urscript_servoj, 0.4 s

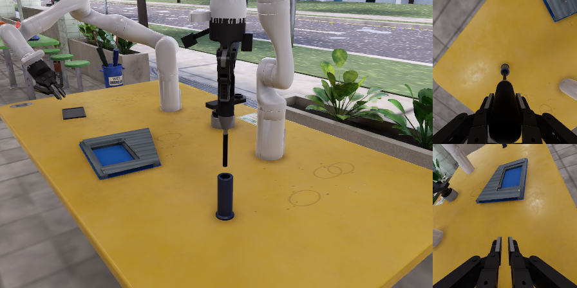R joints -43 67 -48 61 4 93 91, 536 -378 147, -31 67 -67, 93 7 -36, 11. L joints -12 12 22 89 -5 80 80, 411 523 332, 1 -1 -100, -71 -71 0, 37. Camera 914 1144 536, -56 -73 -39, -79 61 0
servoj([-0.7481, 1.1623, -0.8459, 1.0709, 0.0706, 1.6213, 1.5908]) # right
rq_move(222) # right
servoj([-0.2116, 0.2175, 0.3865, 1.5453, -0.0935, 1.3915, 1.3939]) # left
rq_move(145) # left

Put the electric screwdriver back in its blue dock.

servoj([-0.2180, 0.2368, 0.3802, 1.6332, -0.1010, 1.2906, 1.4043]) # left
rq_move(254) # left
